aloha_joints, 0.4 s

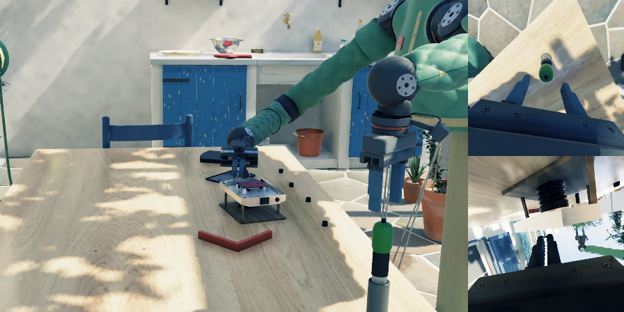R joints 43 30 -71 102 97 -20 132, 690 158 99, 17 96 -24, -98 17 0, 6. L joints 34 100 -50 88 99 -75 -60, 534 905 246, 0 0 -100, 77 63 0, 60. Torso joints 727. Camera 951 1983 593, -13 -96 -24, -99 13 2
[0.601, 1.738, -0.868, 1.530, 1.722, -1.312, -1.054, 0.54, 0.758, 0.529, -1.246, 1.784, 1.688, -0.355, 2.296, 0.05, 0.727]

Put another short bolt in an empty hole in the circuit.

[0.601, 1.737, -0.868, 1.530, 1.722, -1.313, -1.053, 0.54, 0.750, 0.524, -1.238, 1.780, 1.699, -0.356, 2.279, 0.00, 0.727]
